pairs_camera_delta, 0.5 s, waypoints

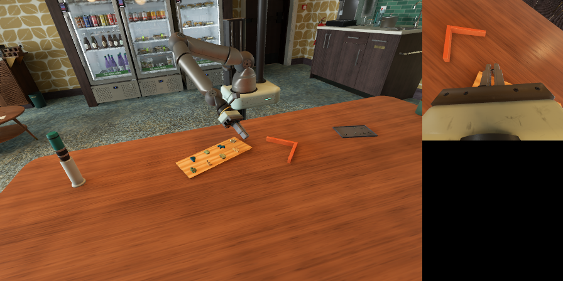R 141 -21 866, 58 77 -27, -57 15 -81, 6. Base. Camera 522, -8 -85 -53

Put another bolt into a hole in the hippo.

position x=-69 y=+27 z=+3 rotation rx=+5.9 ry=+26.9 rz=-10.3 grip=-3 | base forward=+0 left=+0 turn_left=+0.0
